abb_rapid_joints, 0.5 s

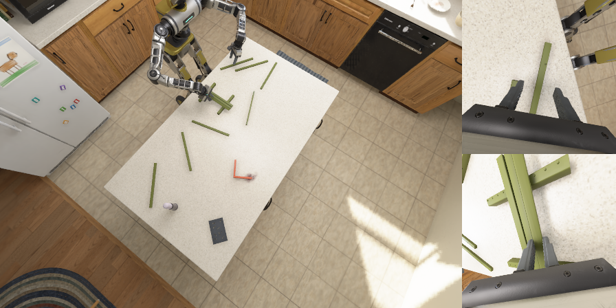R joints 61 60 -72 91 93 -63 26, 492 -262 49, 17 41 -90, 1 -91 -41, 17. L joints 65 39 -71 100 85 -89 -63, 420 120 72, -13 -23 -97, -87 50 0, 60. Torso joints 353. Base. Camera 1098 -901 1364, -15 26 -95, 80 59 4
T_ROB_R: MoveAbsJ [61.3,60.1,-71.5,91.2,93.2,-63.3,26.4], vmax, fine, tool0;
T_ROB_R: g_MoveTo 16.6;
T_ROB_L: MoveAbsJ [65.4,39.2,-71.4,99.9,85.1,-88.7,-62.7], vmax, fine, tool0;
T_ROB_L: g_MoveTo 59.6;
Set_torso [352.9];
Set_base [0.0,0.0,0.0];

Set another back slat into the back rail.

T_ROB_R: MoveAbsJ [60.8,60.1,-71.6,91.1,93.0,-62.7,26.2], vmax, fine, tool0;
T_ROB_R: g_MoveTo 0.0;
T_ROB_L: MoveAbsJ [65.4,39.3,-71.3,100.0,85.1,-88.6,-62.7], vmax, fine, tool0;
